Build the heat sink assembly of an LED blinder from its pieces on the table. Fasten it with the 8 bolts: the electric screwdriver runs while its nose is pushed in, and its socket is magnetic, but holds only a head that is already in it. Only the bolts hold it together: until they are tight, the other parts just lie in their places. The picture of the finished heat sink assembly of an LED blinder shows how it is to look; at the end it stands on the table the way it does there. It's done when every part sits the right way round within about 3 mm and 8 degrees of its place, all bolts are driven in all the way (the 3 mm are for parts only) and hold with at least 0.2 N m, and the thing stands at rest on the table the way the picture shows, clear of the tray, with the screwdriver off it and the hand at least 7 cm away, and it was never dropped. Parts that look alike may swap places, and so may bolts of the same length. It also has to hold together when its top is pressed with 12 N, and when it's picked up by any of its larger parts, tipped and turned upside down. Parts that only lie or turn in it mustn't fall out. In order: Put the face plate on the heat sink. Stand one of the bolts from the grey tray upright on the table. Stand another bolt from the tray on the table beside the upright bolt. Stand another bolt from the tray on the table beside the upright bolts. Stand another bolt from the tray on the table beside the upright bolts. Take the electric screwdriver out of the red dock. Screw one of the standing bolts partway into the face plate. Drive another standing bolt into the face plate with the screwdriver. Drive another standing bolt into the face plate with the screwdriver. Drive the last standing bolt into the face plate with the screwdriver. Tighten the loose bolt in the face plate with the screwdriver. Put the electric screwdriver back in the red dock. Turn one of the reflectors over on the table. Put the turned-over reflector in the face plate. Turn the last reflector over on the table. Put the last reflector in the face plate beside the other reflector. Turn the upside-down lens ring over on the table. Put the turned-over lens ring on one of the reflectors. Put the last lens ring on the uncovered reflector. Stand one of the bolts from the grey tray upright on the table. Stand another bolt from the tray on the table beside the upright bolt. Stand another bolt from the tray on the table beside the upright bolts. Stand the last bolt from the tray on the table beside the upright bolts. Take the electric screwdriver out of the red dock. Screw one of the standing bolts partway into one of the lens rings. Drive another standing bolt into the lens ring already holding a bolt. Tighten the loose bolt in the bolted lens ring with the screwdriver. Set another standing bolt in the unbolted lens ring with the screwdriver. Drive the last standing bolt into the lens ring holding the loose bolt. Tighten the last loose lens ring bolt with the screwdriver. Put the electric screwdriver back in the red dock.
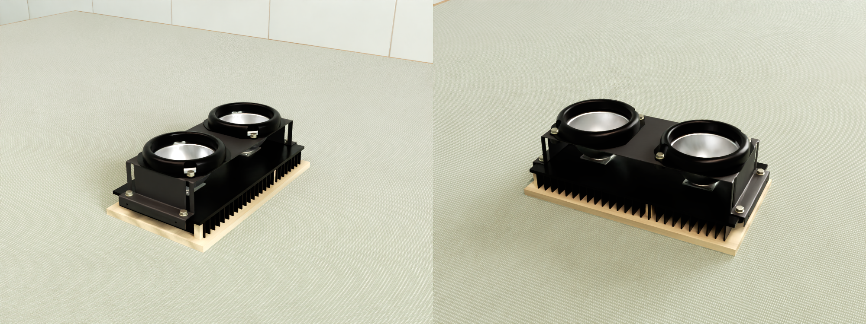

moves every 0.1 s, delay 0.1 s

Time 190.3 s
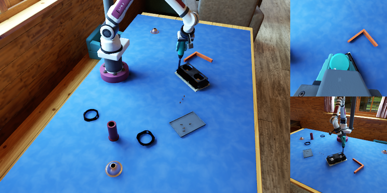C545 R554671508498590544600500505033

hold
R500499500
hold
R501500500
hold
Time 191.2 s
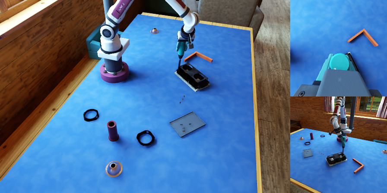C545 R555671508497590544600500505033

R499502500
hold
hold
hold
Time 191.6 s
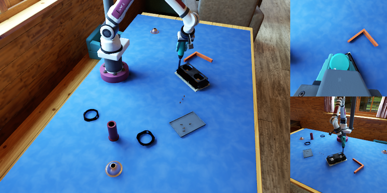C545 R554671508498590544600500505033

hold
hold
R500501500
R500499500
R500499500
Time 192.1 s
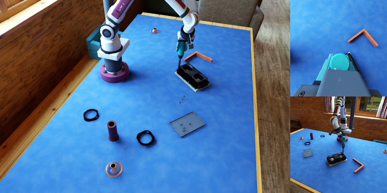C545 R555671507497590544600500505033

hold
hold
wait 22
R500500501
R499500502499500499500
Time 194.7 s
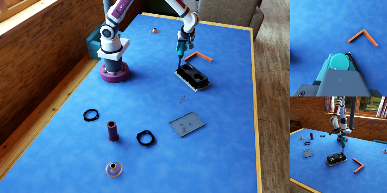C545 R555671508497590544600500505033

R499500503
R498500504498500498500
R498500505497500498500
R497501506496500497500
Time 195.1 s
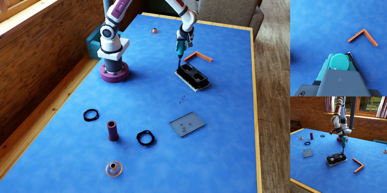C545 R554671509500592540600498505033

R497501506496500497500
R496501506496500496500
R496502507495499496500
R496502508495499496500
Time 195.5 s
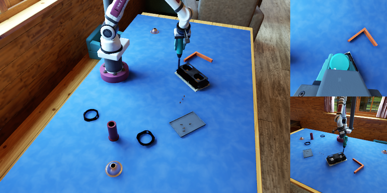C545 R552671511505594532600493506033

R496502507495500496500
R496502507495500496500
R496502508495500497500
R495503508495499497500
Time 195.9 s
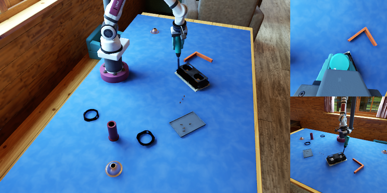C545 R551672514510597523599488507033

R495503507495499496500
R496503507496500497500
R497502506497500498500
R497502505498500498500
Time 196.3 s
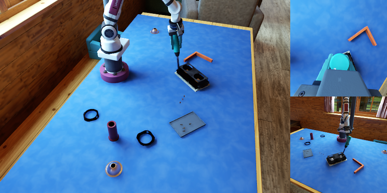C545 R549673517515598515598483508033

R497502505498500498500
hold
R499501502500500500500
hold
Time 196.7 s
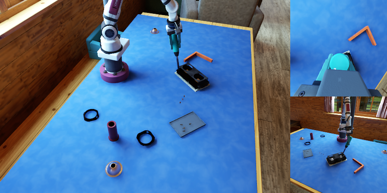C545 R548674518518598511598481508033

hold
R499500501
R499499501
hold
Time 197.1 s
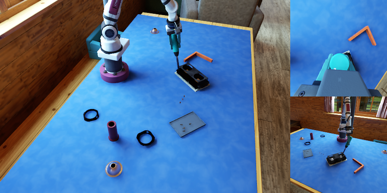C545 R548674518518598511598481509033

R500498501
R500498501
R500496501
R500496502
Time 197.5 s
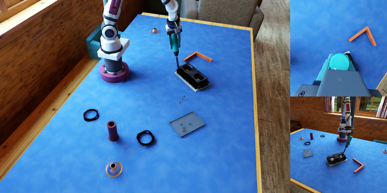C545 R548673518517598512598482508033

R499496503
R499496504
R499498504
R499499504
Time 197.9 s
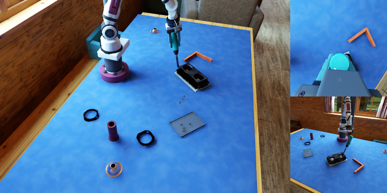C545 R548672520517598512598481508033

hold
hold
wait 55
R500498500
R499493501
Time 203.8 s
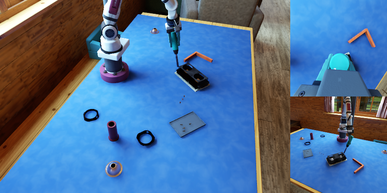C545 R547672521517598512598482508033

R498487502
R499481501500502500500
R502479497501504500500
R507482490503509499500
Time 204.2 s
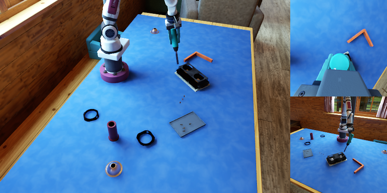C545 R547665521518598512598481505033

R512488481504514499500
R516490474505520499500
R518491468506525498500
R518493463507527498500
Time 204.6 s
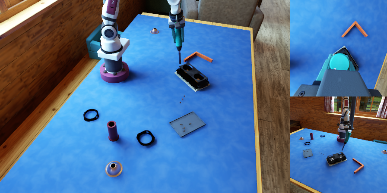C545 R553661511523596515595481477033

R517496459507528498500
R515499456507529498500
R512502453507529498500
R509503451507529498500
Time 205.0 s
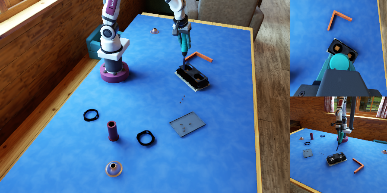C545 R560660493532594515578484439033

R507503451507529498500
R506505450507529498500
R503508449507529499500
R500511449506528499500
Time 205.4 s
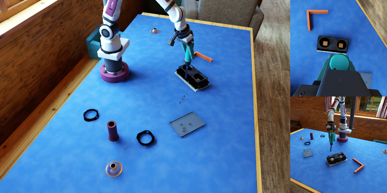C545 R562663473539591511546491412033

R498512452506527499500
R496512459505523498500
R495511467504518499500
R496512479502512500500
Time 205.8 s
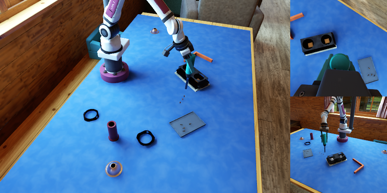C545 R561668456544590506515499401033

R498512488501507500500
R499510495
R500506499
R500503500
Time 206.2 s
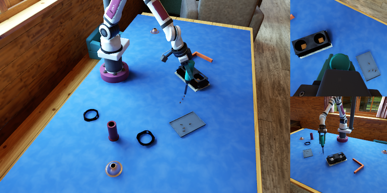C545 R561672452544590504509500400033

hold
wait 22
R499500500
R499502500
R498503500
